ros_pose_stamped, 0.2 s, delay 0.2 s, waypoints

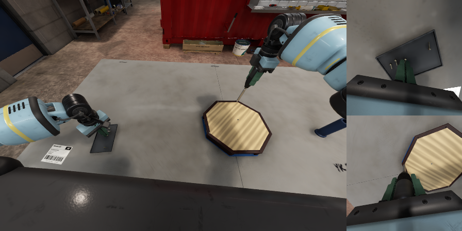R 678 -323 191, 0 0 -100, -100 0 0, 36. L 425 369 15, 0 0 -100, -87 49 0, 2. Base. Head 5 54. Camera 189 6 536, 58 5 -81, 9 -100 0
right_pose: {position: {x: 0.6782, y: -0.3232, z: 0.1911}, orientation: {x: 0.708, y: -0.706, z: 0.001, w: 0.002}}
right_gripper: {position: 0.0364}
left_pose: {position: {x: 0.4246, y: 0.3692, z: 0.0150}, orientation: {x: 0.507, y: -0.862, z: -0.001, w: 0.001}}
left_gripper: {position: 0.0019}
base: {forward: 0.0000, left: 0.0000, turn_left: 0.000}
head: {pan: 0.086, tilt: 0.944}

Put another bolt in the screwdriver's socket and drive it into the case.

right_pose: {position: {x: 0.6778, y: -0.3234, z: 0.1878}, orientation: {x: 0.712, y: -0.702, z: 0.005, w: 0.002}}
right_gripper: {position: 0.0000}
left_pose: {position: {x: 0.4233, y: 0.3701, z: 0.0147}, orientation: {x: 0.507, y: -0.862, z: -0.002, w: 0.002}}
left_gripper: {position: 0.0002}
base: {forward: -0.0001, left: 0.0003, turn_left: 0.000}
